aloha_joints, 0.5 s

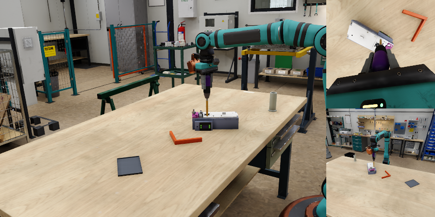R joints 12 5 91 -1 85 14, 690 -139 989, -1 0 -100, 44 90 0, 34. Base. Camera 190 1312 1361, 44 -85 -30, -89 -45 -5
[0.211, 0.082, 1.596, -0.019, 1.478, 0.241, 0.31, 0.000, 0.000, 0.000]

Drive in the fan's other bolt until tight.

[0.210, 0.086, 1.600, -0.018, 1.477, 0.240, 0.01, 0.000, 0.000, 0.000]
